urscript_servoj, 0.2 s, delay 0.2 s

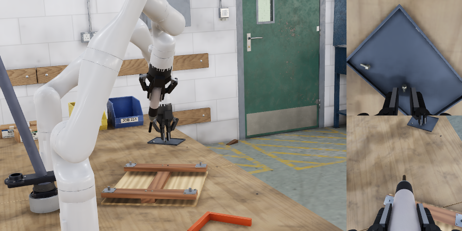R joints 8 26 -41 92 -13 43 37, 413 105 301, 0 58 -82, 95 -25 -18, 32. L joints -1 55 40 84 -41 58 -41, 574 527 37, 0 -4 -100, 100 6 0, 15. Camera -75 -1509 584, 31 93 -21, 94 -33 -5
servoj([0.1464, 0.4540, -0.7099, 1.6085, -0.2187, 0.7556, 0.6443]) # right
rq_move(161) # right
servoj([-0.0088, 0.9603, 0.7056, 1.4594, -0.7229, 1.0123, -0.7128]) # left
rq_move(212) # left

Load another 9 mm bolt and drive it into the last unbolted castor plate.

servoj([0.1416, 0.4529, -0.7133, 1.6100, -0.2226, 0.7543, 0.6482]) # right
rq_move(255) # right
servoj([0.0071, 0.9493, 0.7107, 1.4647, -0.7161, 1.0186, -0.7268]) # left
